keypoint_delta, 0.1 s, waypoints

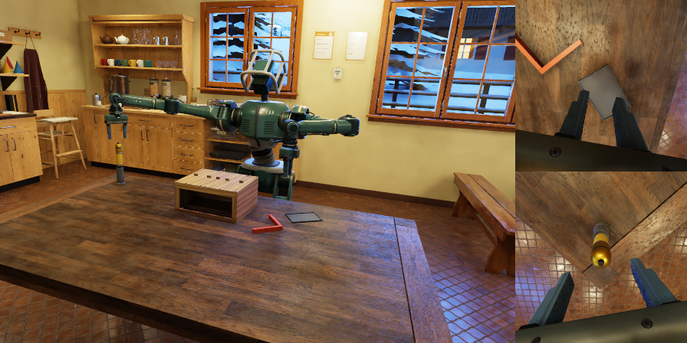R -756 337 1800, 0 100 0, -75 0 -66, 70. L 153 399 1426, 0 100 0, 48 0 88, 30. Base. Camera 1369, 1 27 96, 100 -5 0

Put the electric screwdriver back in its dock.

done
